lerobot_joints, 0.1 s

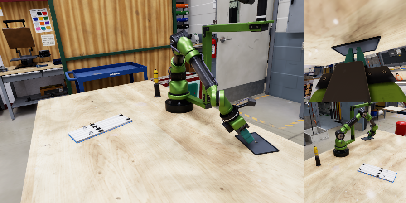R joints -59 47 23 93 15 48 63, -4 501 32, -54 22 -82, -37 -93 0, 13. Camera 621 1013 473, -38 -86 -33, -90 43 -8
{"j1.pos": -59.3, "j2.pos": 46.8, "j3.pos": 23.4, "j4.pos": 92.8, "j5.pos": 15.1, "j6.pos": 48.4, "j7.pos": 63.5, "grip.pos": 14}

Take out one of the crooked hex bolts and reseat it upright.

{"j1.pos": -57.3, "j2.pos": 47.7, "j3.pos": 25.4, "j4.pos": 93.2, "j5.pos": 16.8, "j6.pos": 48.1, "j7.pos": 61.2, "grip.pos": 14}
